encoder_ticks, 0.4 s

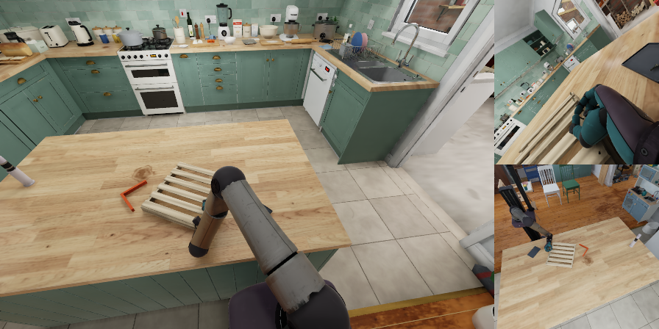R joints -25 82 24 93 45 -98 64, 574 250 54, 94 33 -12, 33 -94 3, 0, tips 18 38 106, 19 53 108, 6 44 69, -10 41 62, -21 39 56. Torso joints 679. Base. Camera 23 145 807, 70 -9 -71, -13 -99 0
1761,2982,2316,3103,2557,931,2777,0,18,38,106,19,53,108,6,44,69,-10,41,62,-21,39,56,679,0,0,2048

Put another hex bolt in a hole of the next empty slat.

1763,2977,2317,3115,2558,926,2782,0,18,39,106,19,52,107,6,44,70,-10,41,61,-21,39,57,679,0,0,2048
